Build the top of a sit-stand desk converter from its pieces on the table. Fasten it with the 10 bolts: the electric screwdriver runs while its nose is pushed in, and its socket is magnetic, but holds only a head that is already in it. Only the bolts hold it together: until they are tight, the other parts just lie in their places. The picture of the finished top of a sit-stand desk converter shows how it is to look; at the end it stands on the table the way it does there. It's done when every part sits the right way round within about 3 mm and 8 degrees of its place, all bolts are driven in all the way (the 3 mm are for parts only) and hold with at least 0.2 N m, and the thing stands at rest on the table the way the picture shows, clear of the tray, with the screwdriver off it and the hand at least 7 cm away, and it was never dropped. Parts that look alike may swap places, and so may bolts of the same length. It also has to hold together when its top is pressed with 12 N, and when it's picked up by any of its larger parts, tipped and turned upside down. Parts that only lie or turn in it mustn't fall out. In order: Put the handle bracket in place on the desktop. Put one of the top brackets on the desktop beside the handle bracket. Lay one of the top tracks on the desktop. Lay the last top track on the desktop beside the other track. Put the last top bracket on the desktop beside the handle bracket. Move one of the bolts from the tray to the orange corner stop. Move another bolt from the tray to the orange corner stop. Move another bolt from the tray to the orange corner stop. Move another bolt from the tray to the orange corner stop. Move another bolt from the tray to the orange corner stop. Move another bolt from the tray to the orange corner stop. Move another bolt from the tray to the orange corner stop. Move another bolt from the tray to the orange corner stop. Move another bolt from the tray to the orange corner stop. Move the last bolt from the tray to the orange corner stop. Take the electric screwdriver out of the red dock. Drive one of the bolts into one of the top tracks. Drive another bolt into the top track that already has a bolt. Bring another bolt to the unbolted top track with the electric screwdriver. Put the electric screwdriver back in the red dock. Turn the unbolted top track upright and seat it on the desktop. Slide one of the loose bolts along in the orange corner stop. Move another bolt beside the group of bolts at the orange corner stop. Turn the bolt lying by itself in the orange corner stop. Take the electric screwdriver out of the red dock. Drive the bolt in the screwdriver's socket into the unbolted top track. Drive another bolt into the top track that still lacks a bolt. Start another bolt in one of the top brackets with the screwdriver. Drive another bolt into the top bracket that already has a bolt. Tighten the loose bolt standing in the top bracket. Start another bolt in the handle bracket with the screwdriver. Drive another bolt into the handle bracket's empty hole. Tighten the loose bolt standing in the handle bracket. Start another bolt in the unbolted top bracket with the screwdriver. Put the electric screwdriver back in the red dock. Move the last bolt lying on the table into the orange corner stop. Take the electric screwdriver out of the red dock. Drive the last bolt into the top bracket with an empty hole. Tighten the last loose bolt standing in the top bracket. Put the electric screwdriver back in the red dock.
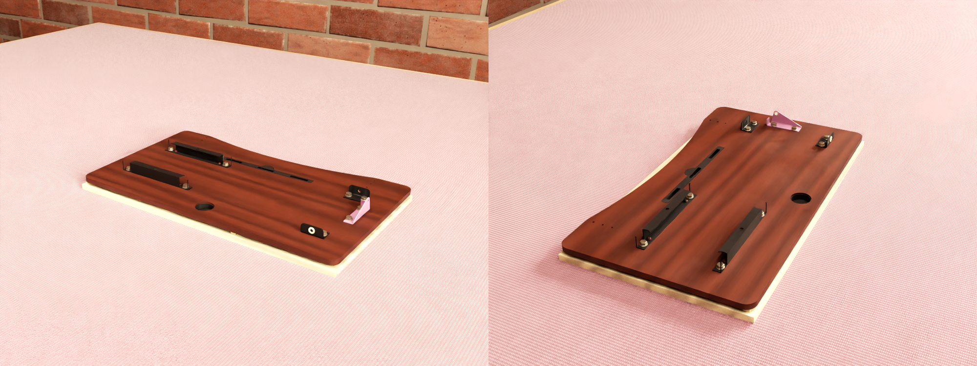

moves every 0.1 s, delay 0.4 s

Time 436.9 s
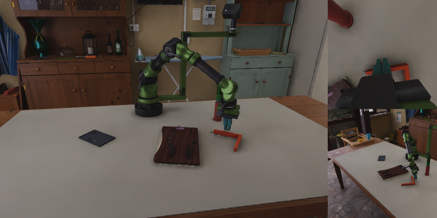C521 R578622492512597521588499452006e511528511

R499505499
R500503500
R500502500500500500515
R500500500500500500504
